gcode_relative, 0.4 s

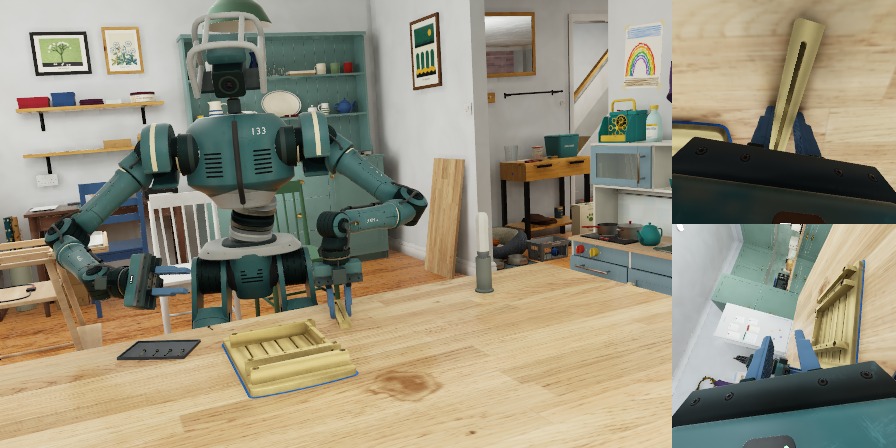R 526 -119 159, 44 90 4, 44 -18 -88, 31. L 395 213 15, 0 0 -100, -1 100 0, 27. Base. Camera 1741 74 447, -98 11 -16, 12 99 -8

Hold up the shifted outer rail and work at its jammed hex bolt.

T2 G91 G1 X0.2 Y-0.1 Z-1.6 A0.0 B0.0 C0.0 S0.3
